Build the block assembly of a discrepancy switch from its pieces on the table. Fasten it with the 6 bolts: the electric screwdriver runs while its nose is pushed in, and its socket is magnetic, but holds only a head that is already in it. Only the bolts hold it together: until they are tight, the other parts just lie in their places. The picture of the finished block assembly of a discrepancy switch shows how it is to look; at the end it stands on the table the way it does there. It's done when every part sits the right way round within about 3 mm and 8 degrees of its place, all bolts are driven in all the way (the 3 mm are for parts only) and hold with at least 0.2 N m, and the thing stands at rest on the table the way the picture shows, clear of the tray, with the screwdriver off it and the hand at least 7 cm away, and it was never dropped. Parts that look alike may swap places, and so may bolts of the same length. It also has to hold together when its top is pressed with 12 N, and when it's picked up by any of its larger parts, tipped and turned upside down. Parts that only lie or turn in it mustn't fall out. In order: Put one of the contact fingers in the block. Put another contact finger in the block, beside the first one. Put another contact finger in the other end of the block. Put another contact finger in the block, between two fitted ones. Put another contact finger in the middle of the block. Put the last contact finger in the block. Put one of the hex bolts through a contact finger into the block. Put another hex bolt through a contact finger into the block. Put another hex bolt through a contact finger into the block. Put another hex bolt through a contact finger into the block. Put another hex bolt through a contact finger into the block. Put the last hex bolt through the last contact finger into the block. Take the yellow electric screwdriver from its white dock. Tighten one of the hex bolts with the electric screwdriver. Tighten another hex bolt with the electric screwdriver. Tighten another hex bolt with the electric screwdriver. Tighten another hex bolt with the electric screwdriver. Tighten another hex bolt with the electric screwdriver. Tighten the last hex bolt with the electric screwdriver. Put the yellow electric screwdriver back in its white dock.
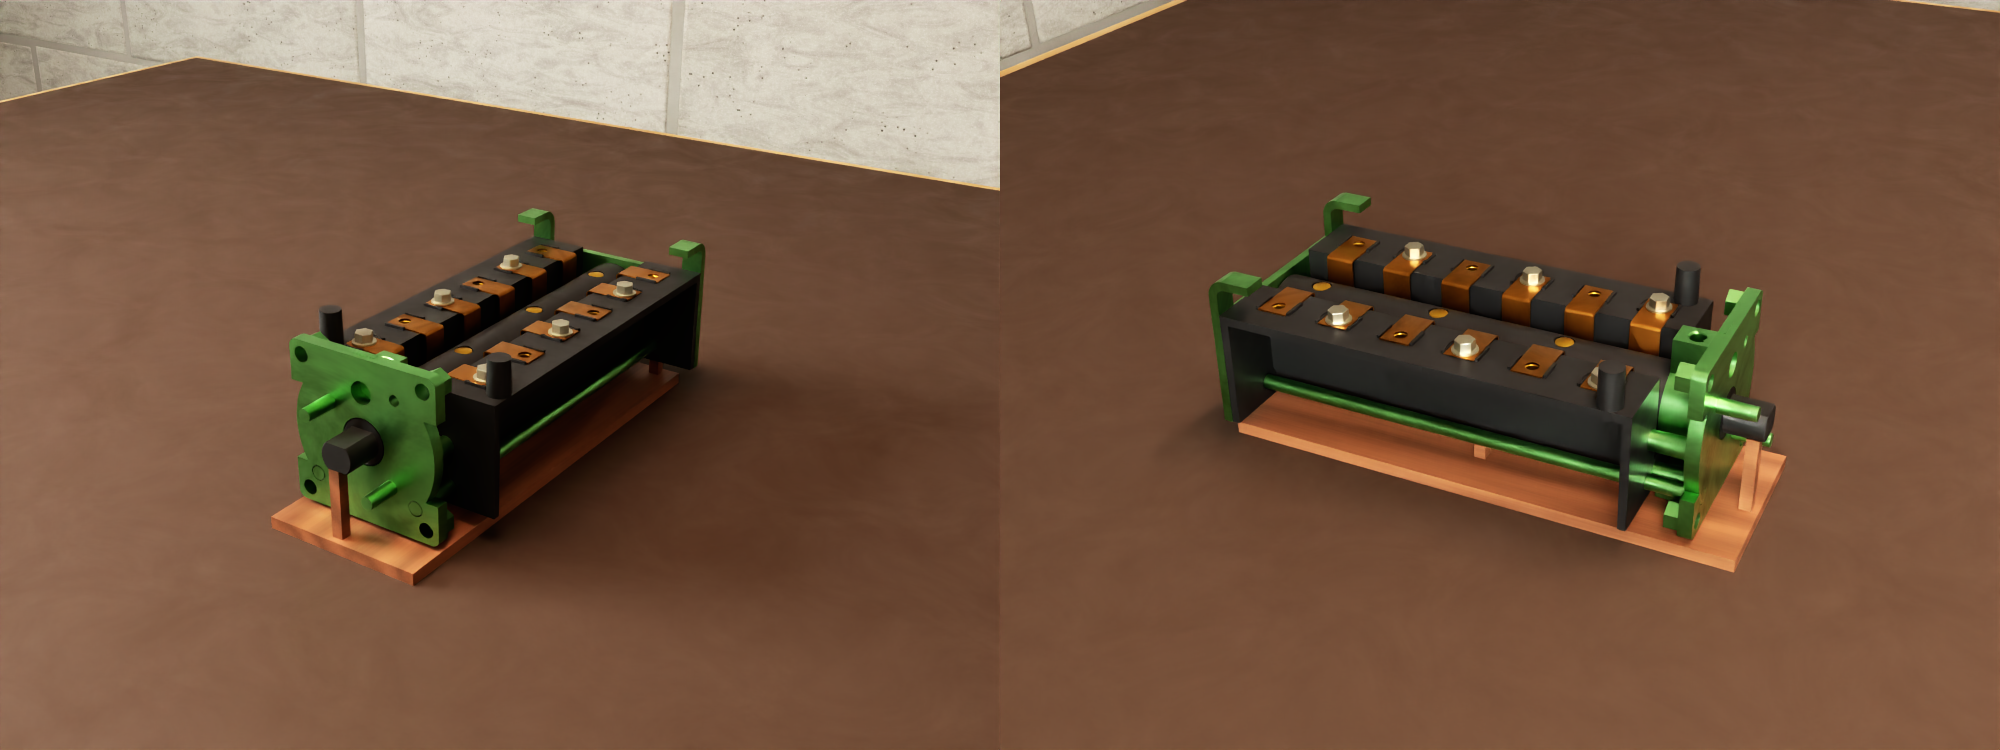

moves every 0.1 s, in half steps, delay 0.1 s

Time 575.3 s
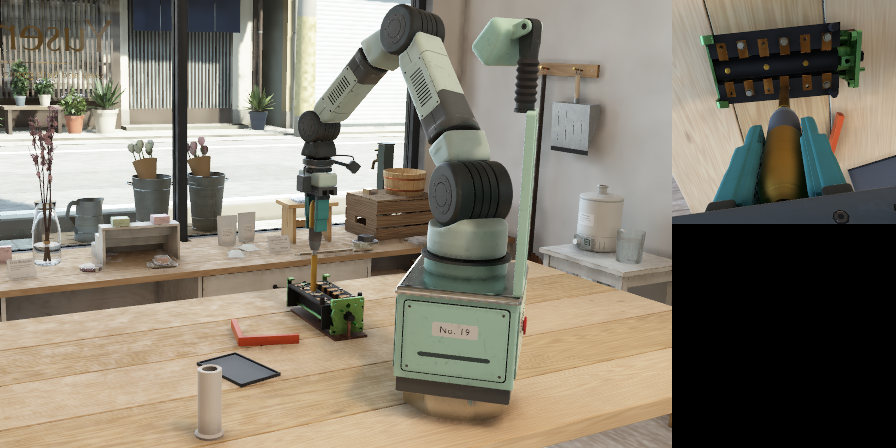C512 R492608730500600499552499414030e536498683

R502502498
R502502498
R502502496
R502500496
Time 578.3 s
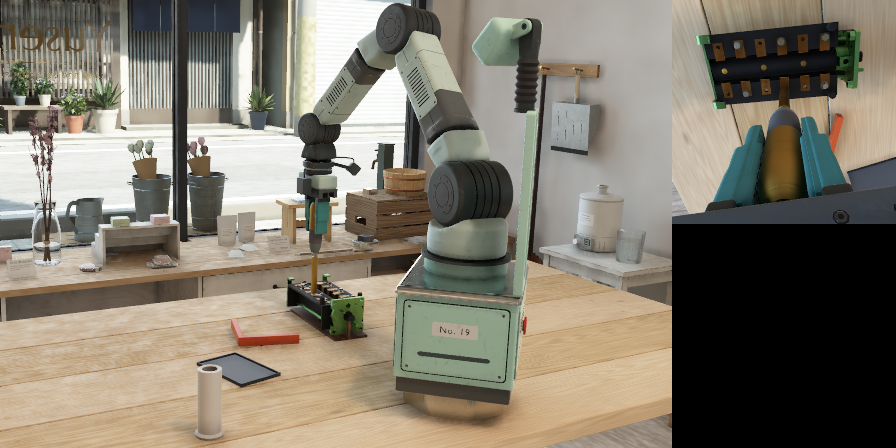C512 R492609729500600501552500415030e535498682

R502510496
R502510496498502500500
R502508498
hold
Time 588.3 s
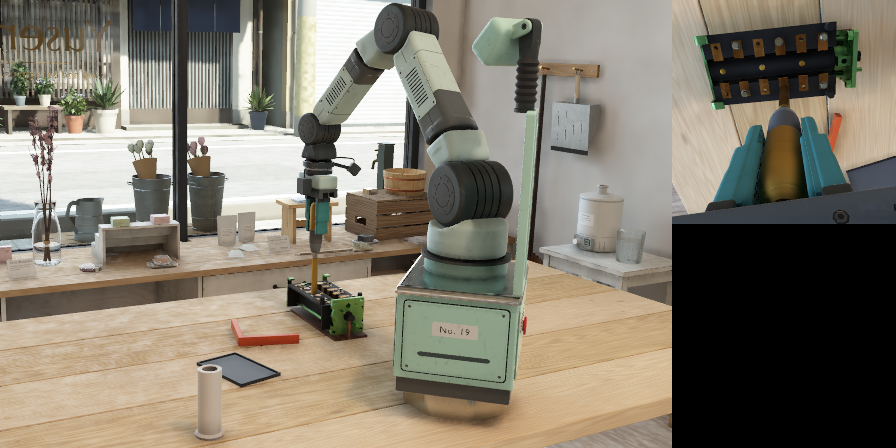C512 R492607729500600500551500414030e534498681

R473474535
R468490541
R470496539
R475498531
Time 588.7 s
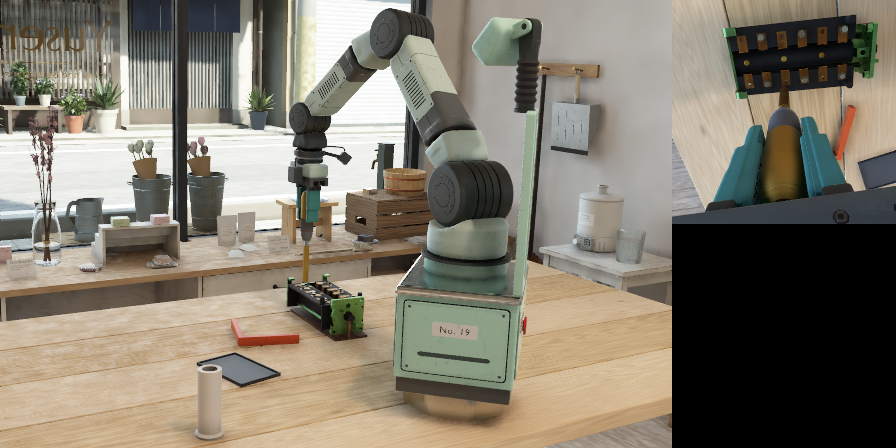C512 R485604737500600500551500414030e531502685

R481500523
R488500512
R496500506
hold
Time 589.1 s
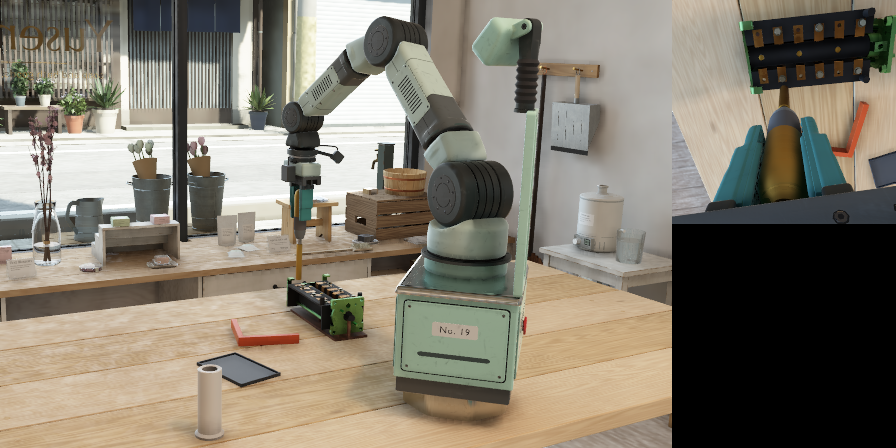C512 R483604740500600500551500414030e529504687

R500498500
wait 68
R502500502500510500500
R506502504500522500500
R510504504500528500500
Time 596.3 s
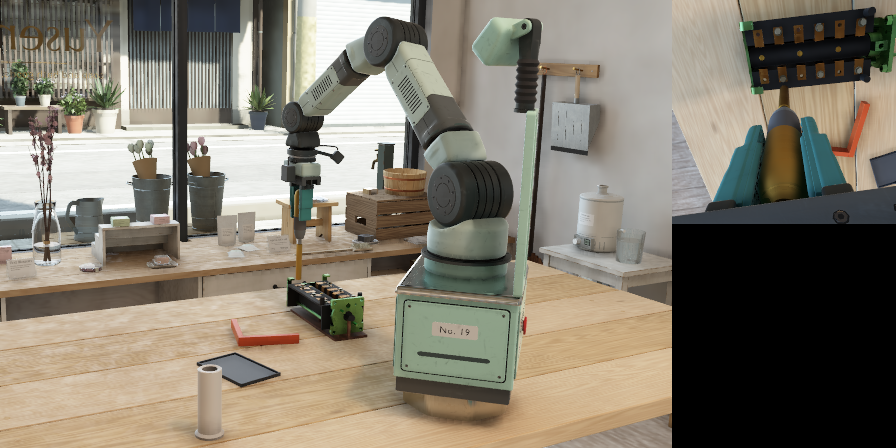C512 R483604741500600500547500412030e529504687

R514504503500528500500
R514504503500530500500
R510506504500530500500
R506508504500520500500
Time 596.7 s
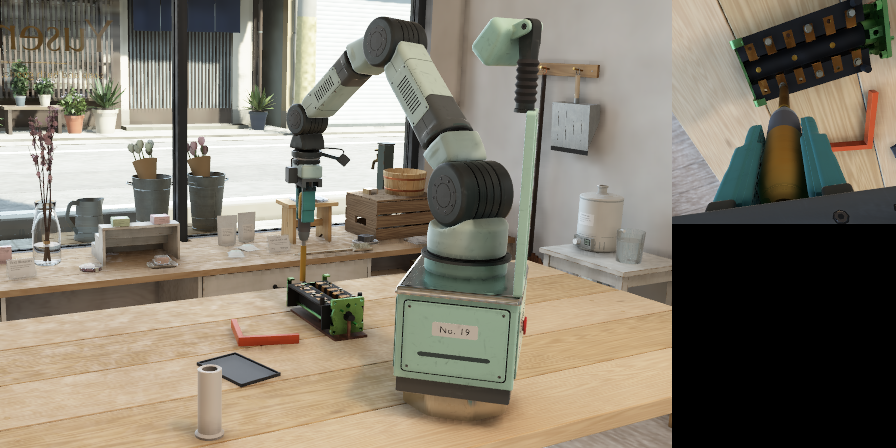C512 R486606741500600500526500403030e529504687

R502508500
R500506500
R500506500
R500504500
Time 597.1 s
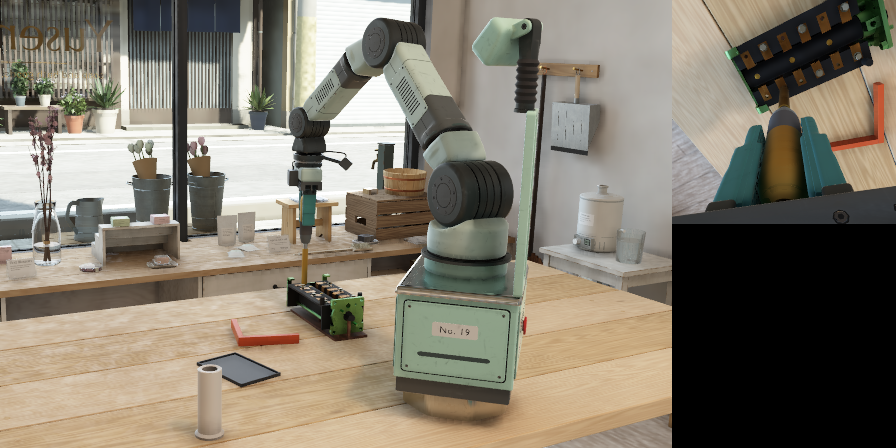C512 R486607742500600500520500402030e528505687

hold
R500502500
hold
hold
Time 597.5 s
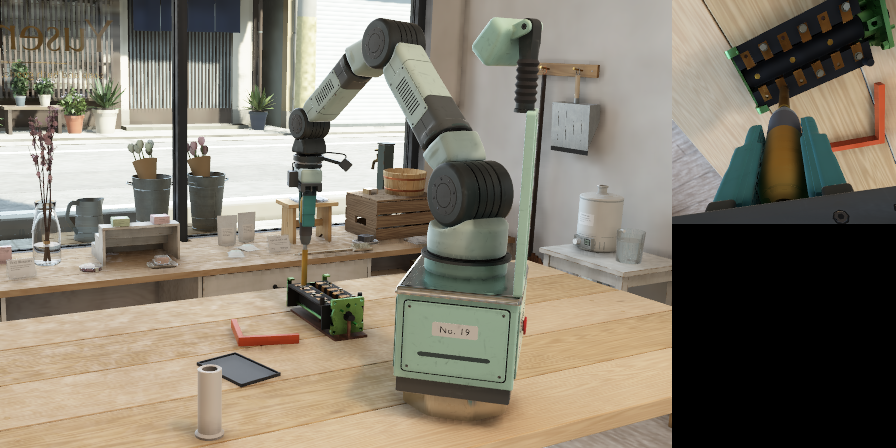C512 R486608742500600500520500402030e528505687

hold
hold
R500502500
hold
R498502502
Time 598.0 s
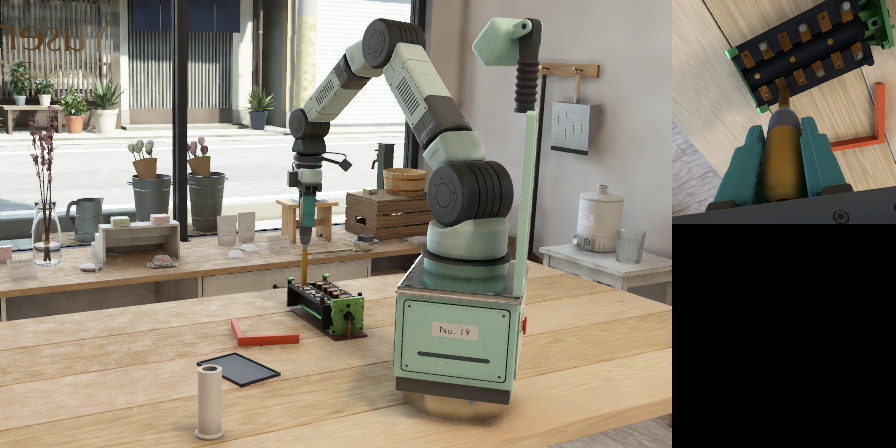C512 R486608742500600500520500402030e528505687

hold
R498502502
R498502504
hold
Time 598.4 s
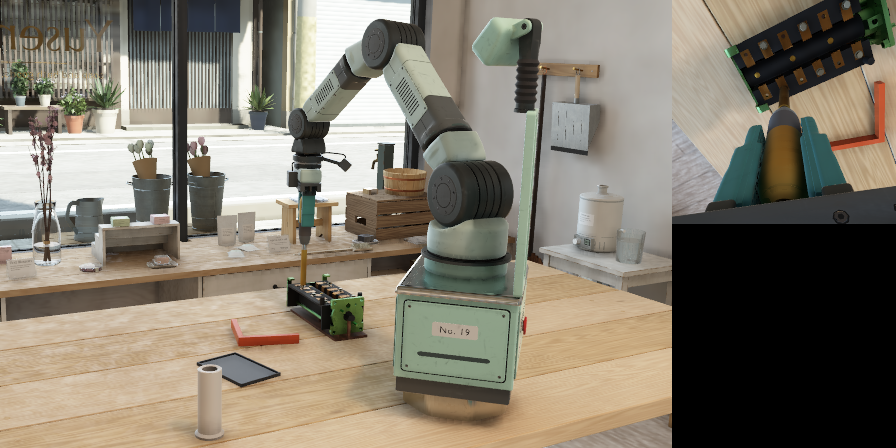C512 R486608742499600499520499402030e528505688

hold
R498502502
hold
R498502502
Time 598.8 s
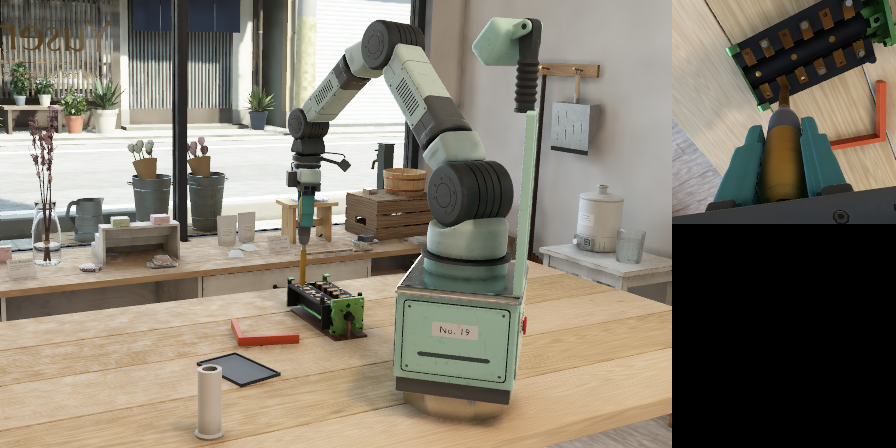C512 R485608742499600499520500402030e528506688

R500500502
hold
hold
R500500500
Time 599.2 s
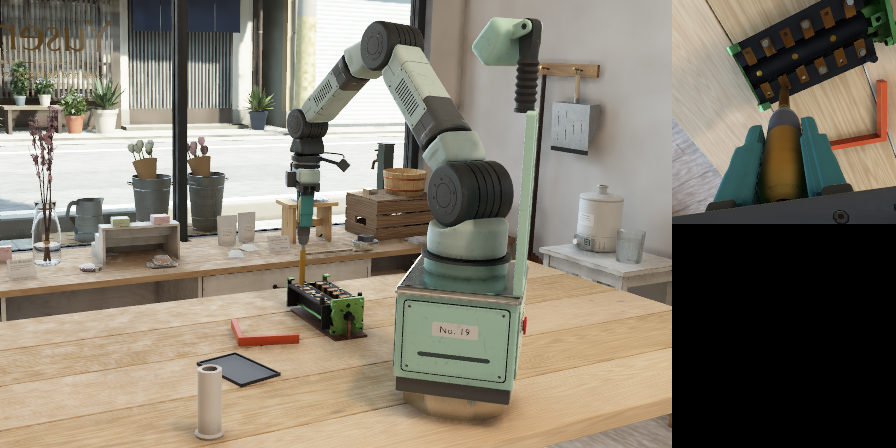C512 R485608743500600500520500402030e527506688

hold
hold
hold
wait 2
R500500502
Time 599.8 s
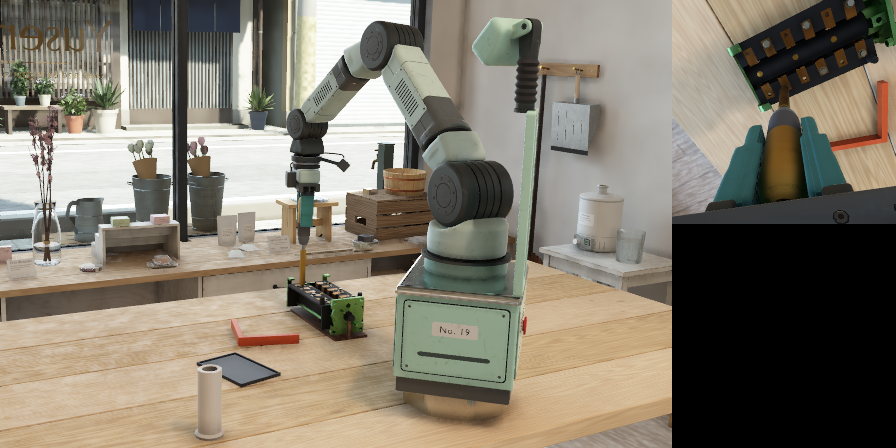C512 R485608743500600500520500402030e527506688

R502502504
hold
hold
hold
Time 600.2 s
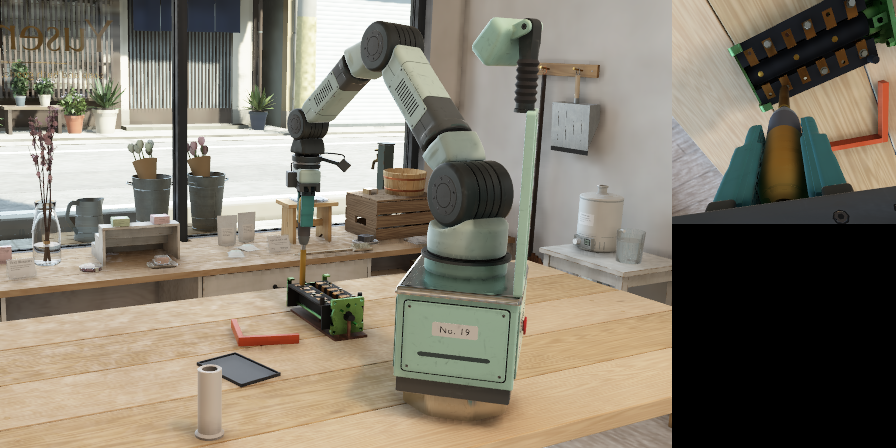C512 R485608743500600500520500402030e528506688

hold
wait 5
R502500500
hold
R502500498
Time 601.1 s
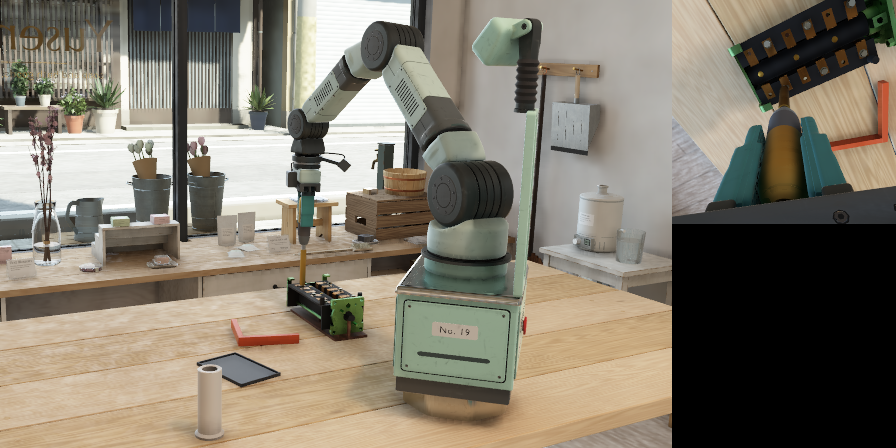C512 R486608743500600500520500402030e528506688

hold
R502500496
R502498496
R502500496
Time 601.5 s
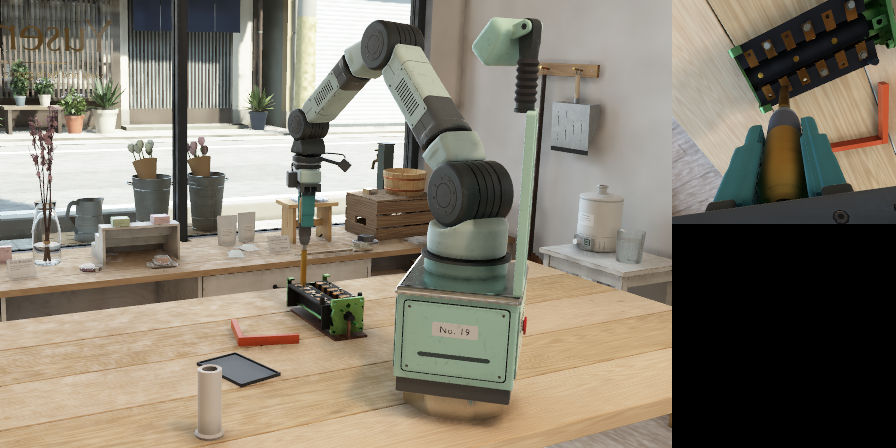C512 R486608742500600500520500402030e528505688

R502500496
R504500494
R504500496
R502500500
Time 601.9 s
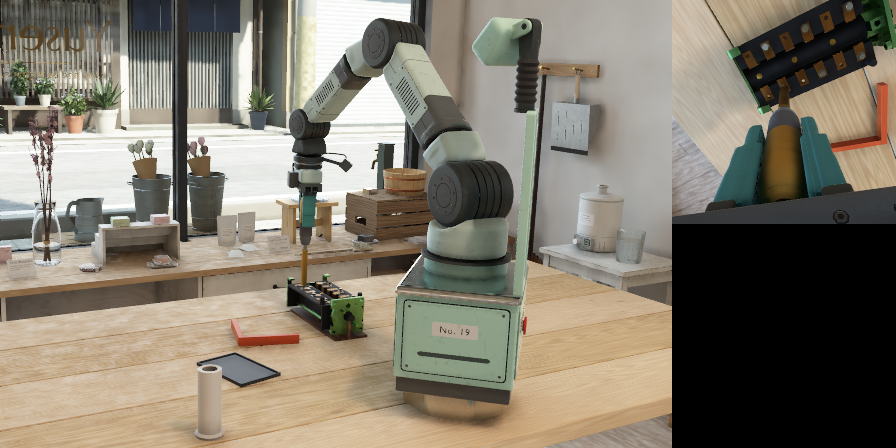C512 R486608742500600501520501402030e528505687

R500500502
R498500502
R496500500
R496500498
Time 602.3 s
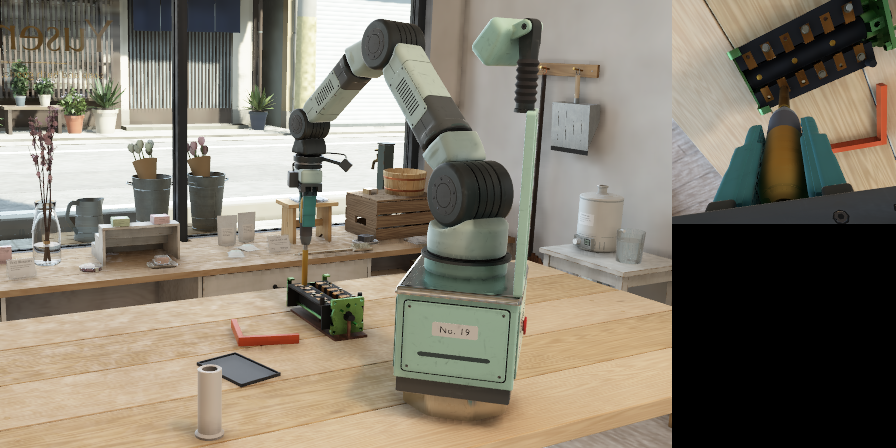C512 R486608742500600500520500402030e528505687

R498500496
hold
R500500498
hold
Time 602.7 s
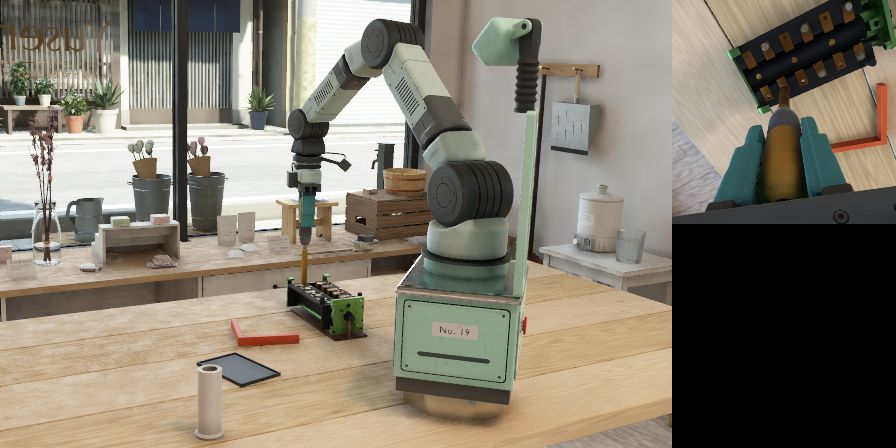C512 R486608742500600501520501402030e528505687

R502500500
hold
hold
hold
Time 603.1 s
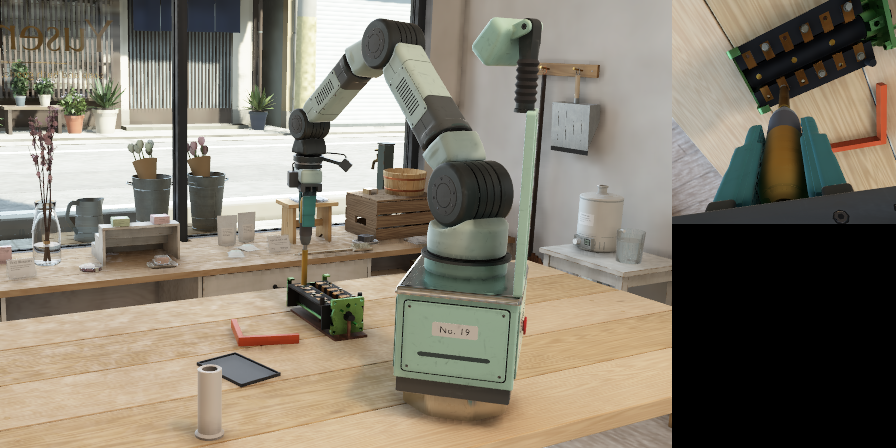C512 R486608742500600500520500402030e528505687

hold
R500500498
R498500496
R498500494
R502500496
